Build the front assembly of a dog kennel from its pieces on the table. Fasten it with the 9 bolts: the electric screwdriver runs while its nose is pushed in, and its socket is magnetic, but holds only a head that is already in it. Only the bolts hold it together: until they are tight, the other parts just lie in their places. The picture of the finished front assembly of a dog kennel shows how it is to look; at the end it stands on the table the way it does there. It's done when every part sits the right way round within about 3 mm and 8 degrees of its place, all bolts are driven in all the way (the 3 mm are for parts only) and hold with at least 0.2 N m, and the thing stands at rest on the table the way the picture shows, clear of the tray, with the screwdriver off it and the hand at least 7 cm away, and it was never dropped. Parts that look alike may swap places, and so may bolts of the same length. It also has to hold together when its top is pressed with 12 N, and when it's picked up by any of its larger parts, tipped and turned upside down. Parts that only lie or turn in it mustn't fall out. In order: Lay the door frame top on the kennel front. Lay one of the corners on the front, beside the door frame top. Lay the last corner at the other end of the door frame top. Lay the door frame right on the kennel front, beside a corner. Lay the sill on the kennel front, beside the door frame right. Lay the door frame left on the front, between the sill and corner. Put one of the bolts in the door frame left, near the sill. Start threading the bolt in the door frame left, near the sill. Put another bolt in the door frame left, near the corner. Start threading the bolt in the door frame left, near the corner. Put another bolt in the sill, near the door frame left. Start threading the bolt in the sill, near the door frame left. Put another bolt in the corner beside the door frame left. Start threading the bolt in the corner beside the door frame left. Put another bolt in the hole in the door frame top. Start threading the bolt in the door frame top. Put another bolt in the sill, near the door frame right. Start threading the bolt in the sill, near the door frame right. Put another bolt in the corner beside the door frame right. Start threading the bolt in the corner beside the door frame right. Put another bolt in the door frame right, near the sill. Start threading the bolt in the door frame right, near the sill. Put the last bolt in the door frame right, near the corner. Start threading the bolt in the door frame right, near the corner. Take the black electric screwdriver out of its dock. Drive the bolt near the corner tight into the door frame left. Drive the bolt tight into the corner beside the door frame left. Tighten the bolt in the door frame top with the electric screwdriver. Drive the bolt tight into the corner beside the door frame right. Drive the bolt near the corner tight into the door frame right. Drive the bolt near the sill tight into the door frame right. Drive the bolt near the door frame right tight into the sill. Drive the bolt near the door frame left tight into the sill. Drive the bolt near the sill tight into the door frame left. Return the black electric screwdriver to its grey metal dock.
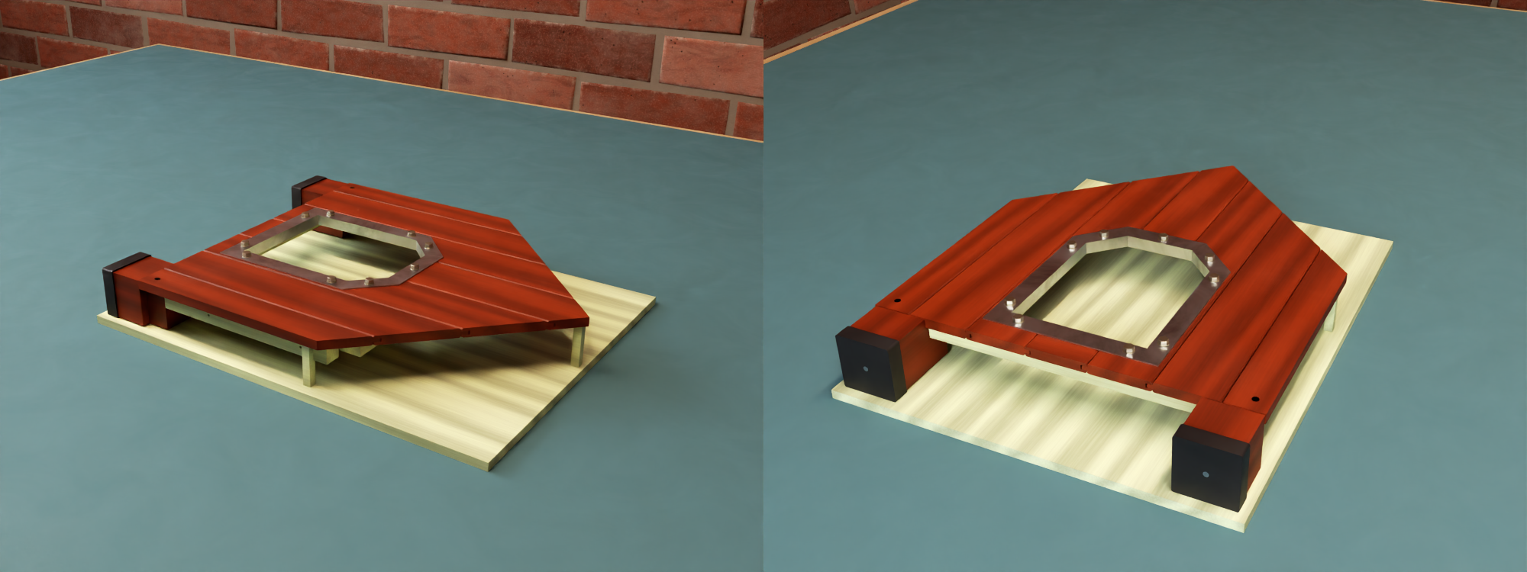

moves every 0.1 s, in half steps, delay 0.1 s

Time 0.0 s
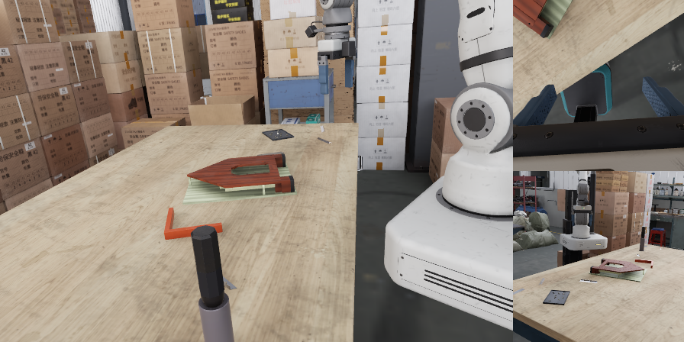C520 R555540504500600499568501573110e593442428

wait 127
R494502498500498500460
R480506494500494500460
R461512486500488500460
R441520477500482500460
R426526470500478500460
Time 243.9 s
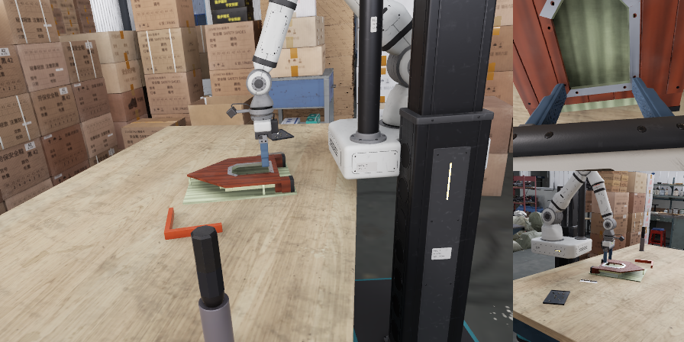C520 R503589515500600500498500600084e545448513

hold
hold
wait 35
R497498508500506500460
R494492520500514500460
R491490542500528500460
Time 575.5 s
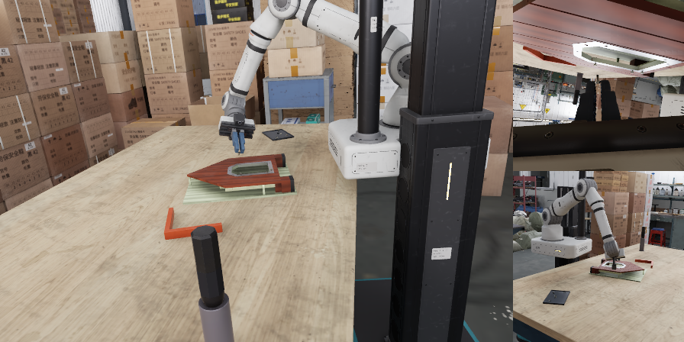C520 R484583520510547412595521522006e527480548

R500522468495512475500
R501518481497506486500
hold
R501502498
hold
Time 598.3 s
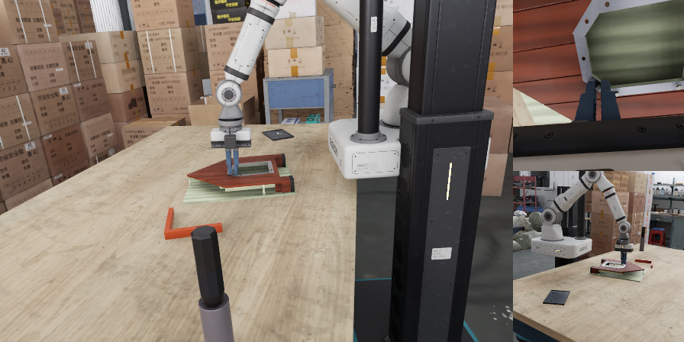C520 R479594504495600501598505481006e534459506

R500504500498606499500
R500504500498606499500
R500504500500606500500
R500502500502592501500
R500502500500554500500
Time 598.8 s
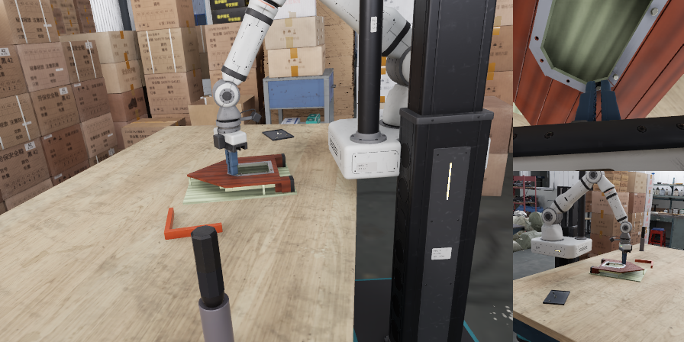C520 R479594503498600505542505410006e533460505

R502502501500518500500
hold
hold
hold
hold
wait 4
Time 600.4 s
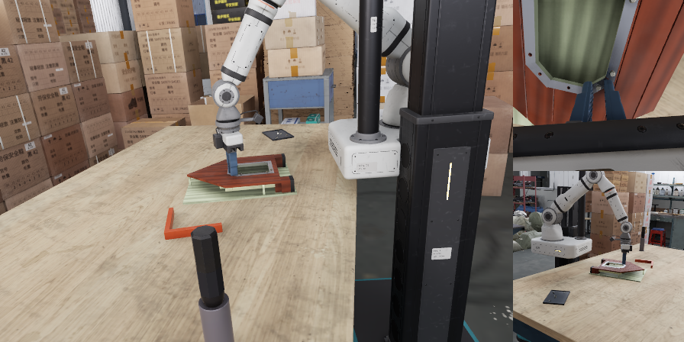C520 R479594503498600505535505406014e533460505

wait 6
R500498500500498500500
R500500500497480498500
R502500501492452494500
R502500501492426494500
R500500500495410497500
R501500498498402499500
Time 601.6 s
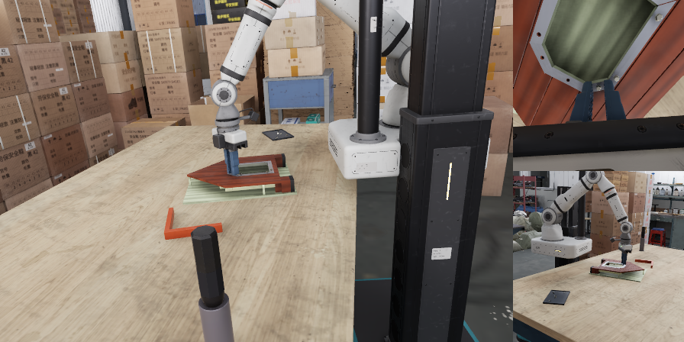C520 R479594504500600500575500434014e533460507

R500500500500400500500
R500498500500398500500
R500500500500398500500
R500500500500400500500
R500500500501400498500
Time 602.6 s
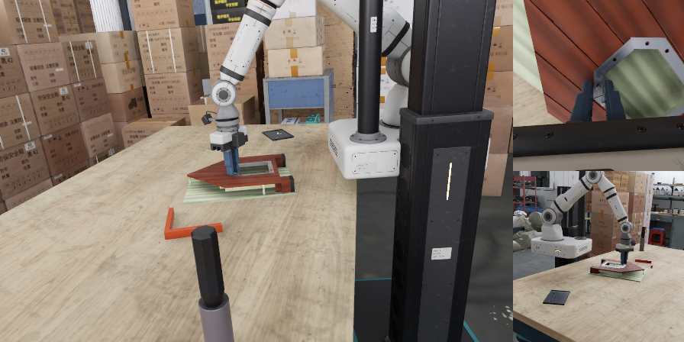C520 R479594504501600500543500590014e533460507

R500500500500398500500
R499500502500398500500
R500500500500400500500
R500500500501400498500
R502500501501398498500
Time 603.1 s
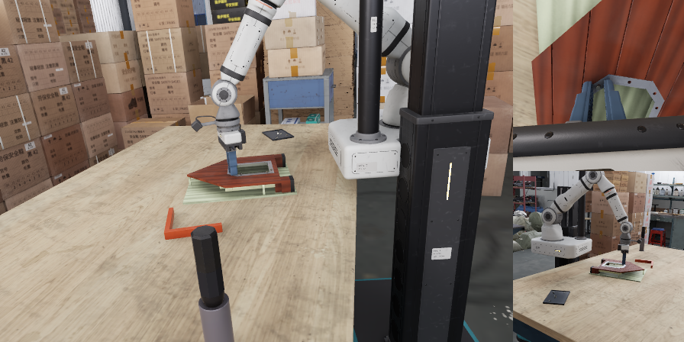C520 R479594504501600500454500589014e533460507

R500500500500398500500
R500500500500400500500
R500500500500400500500
R500500500500400500500
R500500500500400500500
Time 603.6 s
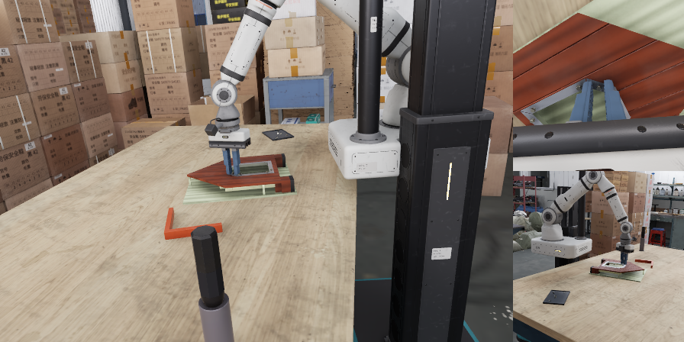C520 R479594504501600501403500525014e533460507

R500500500500398500500
R500500500500398500500
R500498500500400500500
R500498500500400500500
R500500500500398500500
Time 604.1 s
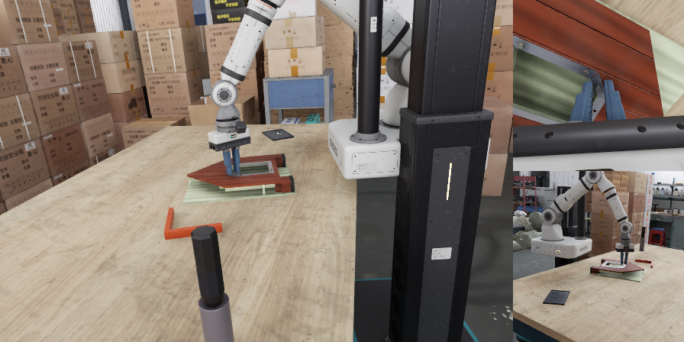C520 R479594503500600501422500438014e533460507

R500500500500398500500
R500500500500400500486
R500500500500430500500
R500500500500470500500
hold
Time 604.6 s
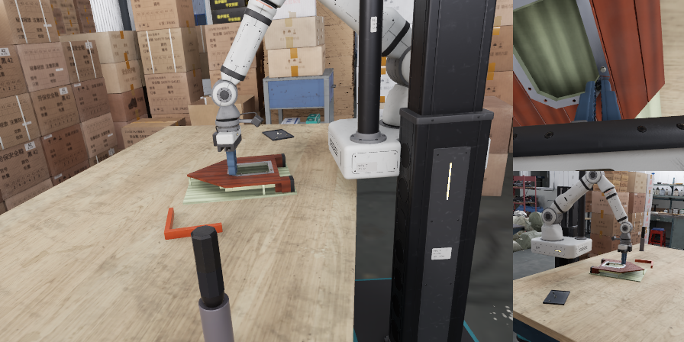C520 R479594503500600500489500401006e533460507

R500500500500500500500
hold
hold
hold
hold
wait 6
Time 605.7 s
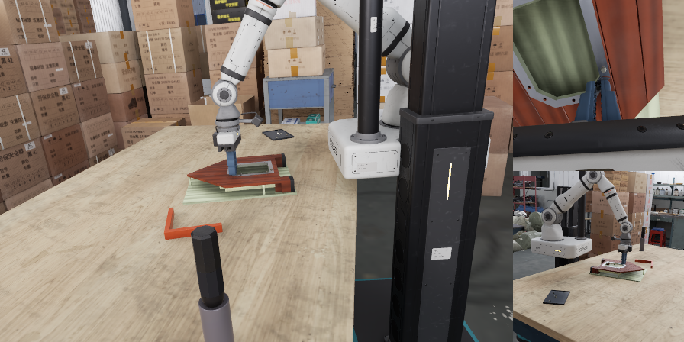C520 R479594503500600500489500401006e533460507

R500500500497504501500
R500502500493512500500
R500504500493534500500
R500504500496570502500
R500502500499596502500
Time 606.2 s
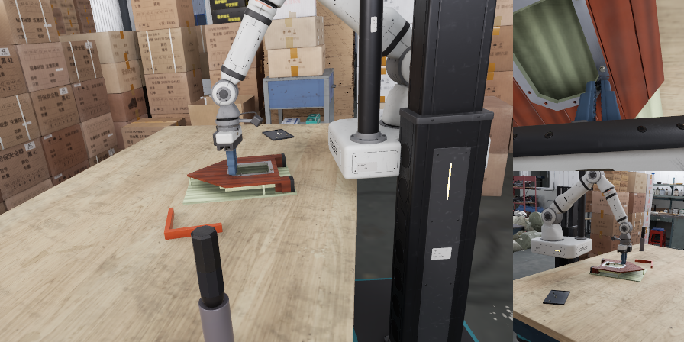C520 R479594503499600497477497403006e533460508

R500502500500606500500
R500502500501608498500
R500502500500608500500
R500502500500608500500
R502502501500608500500
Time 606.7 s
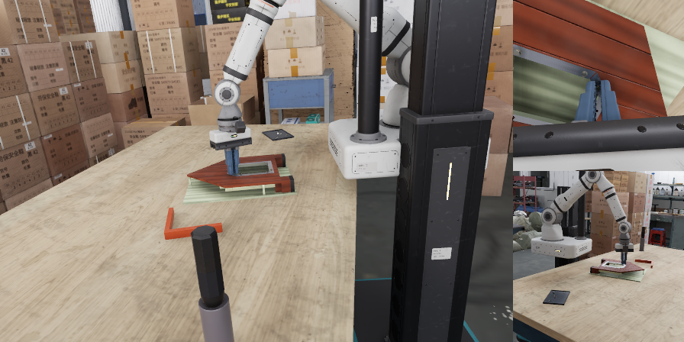C520 R479594504496600499408496461006e534459507

R502502501500608500500
R502502501500608500500
R502502501500608500500
R502502501500608500500
R502502501498608499500
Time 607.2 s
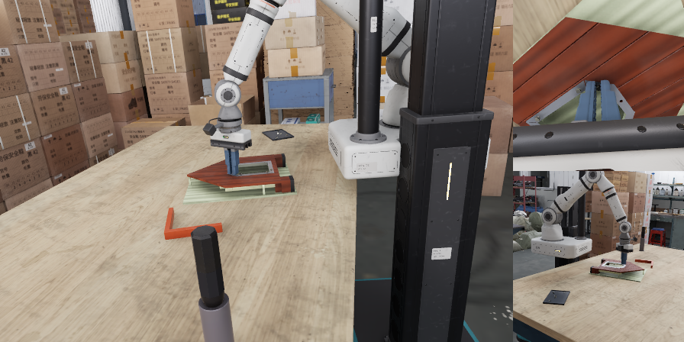C520 R479594504497600503423495563006e534459506

R502502501498608499500
R502502501500608500500
R500502500500608500500
R500502500500608500500
R500502500500608500500
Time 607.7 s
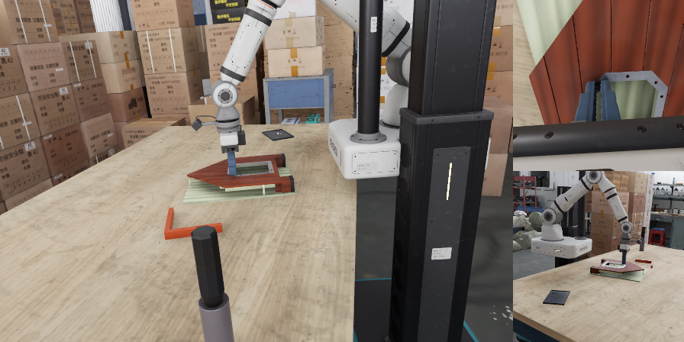C520 R479594504501600504501496600006e533460505

R500502500500606500500
R500502500500606500500
R500502500500608500500
R500502500499608502500
R502502501499608502500
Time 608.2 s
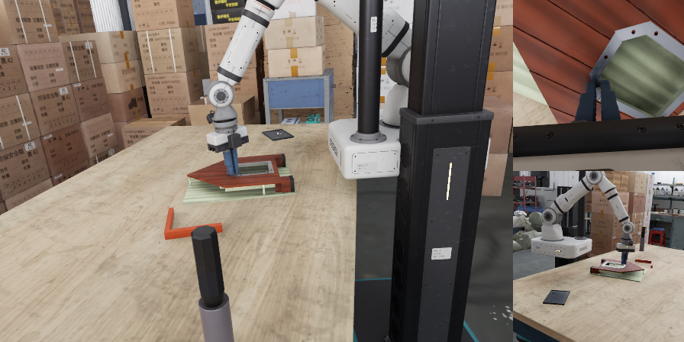C520 R479594504504600502589495546006e532461506

R500502500500608500500
R500502500500608500500
R500502500500608500500
R500502500500608500500
R501502498500606500500
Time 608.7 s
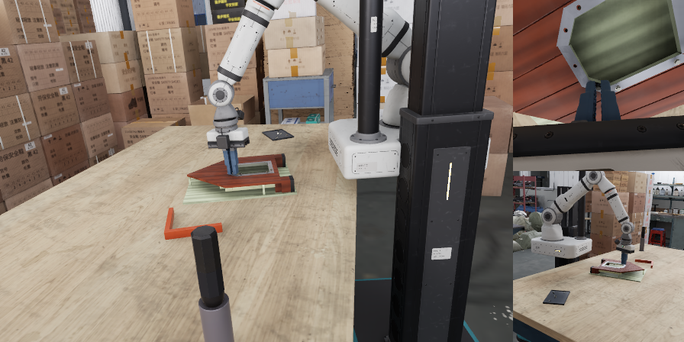C520 R479594504504600498591496460006e532461508

R501502498502606501500
R501502498500608500500
R500502500500588500500
R500502500500546500500
R500502500500514500500
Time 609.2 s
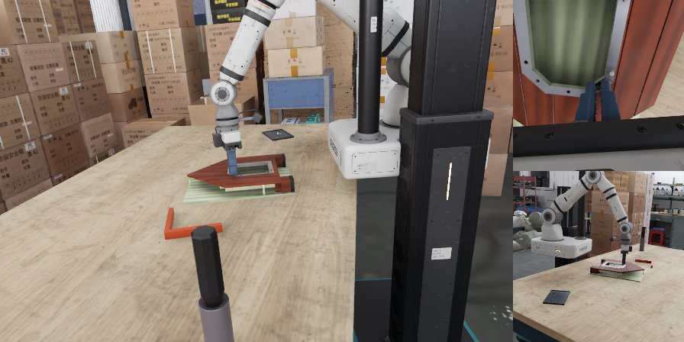C520 R479594504501600496522496403006e533460508

hold
hold
hold
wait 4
R500500500502494501515
R500500500506486502508
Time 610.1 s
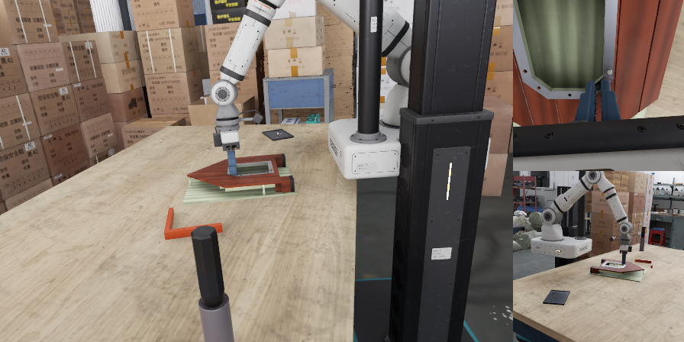C520 R479594504500600496515496401006e533460508

R500498500507484500500
R500498500504490501500
hold
hold
hold
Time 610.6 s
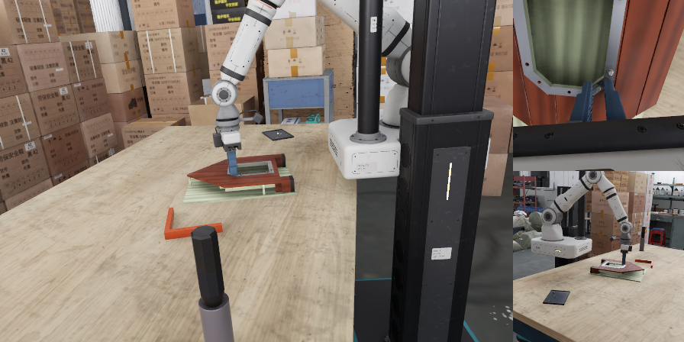C520 R479594504500600500524500403014e533460507

hold
hold
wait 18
R500498500
R500492500
R497484505500498500500
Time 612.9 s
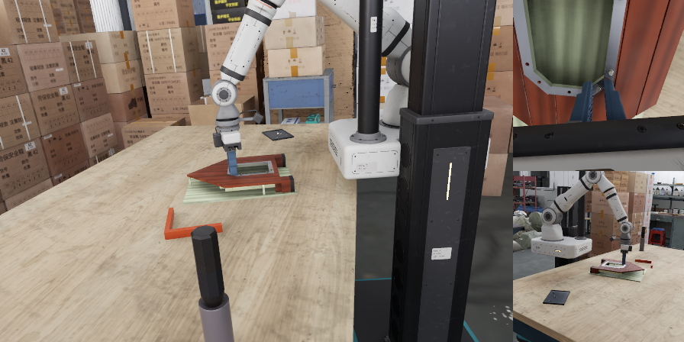C520 R479594504500600500524500403014e533460507

R495474514500496500500
R491472528500494500497
R483474546502488501500
R479482570502484501500
R477490591502480501500
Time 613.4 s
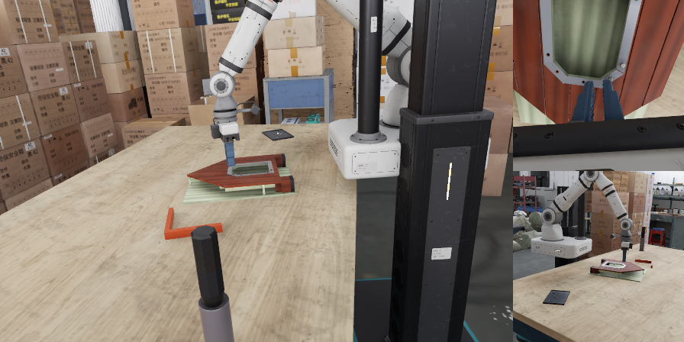C520 R477588509500600500529500404011e535457510

R479496602503478499500
R486500606504476501500
R491498610503476502500
R497498611503478502500
R500498611504478501500
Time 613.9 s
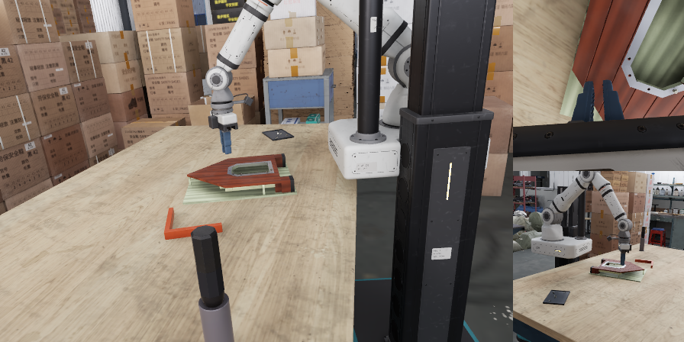C520 R473587536498600502548502412011e535459524

R505500610504478498500
R509500612504478498500
R510500613506478499500
R515500609506478499500
R520500606503478499500
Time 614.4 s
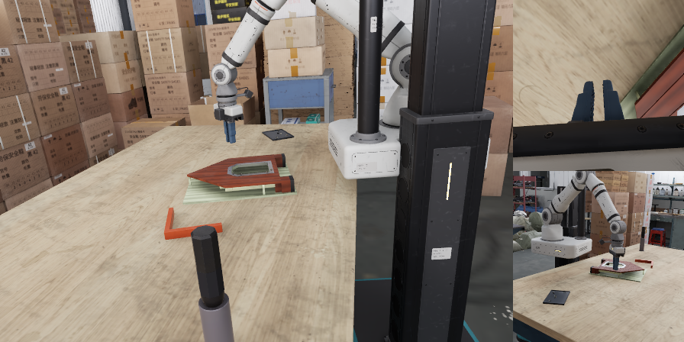C520 R474586566498600504565504424011e536462539

R528500606503478499500
R532498606504480498500
R536498604505480496500
R540498602505480496500
R544500602504480498500
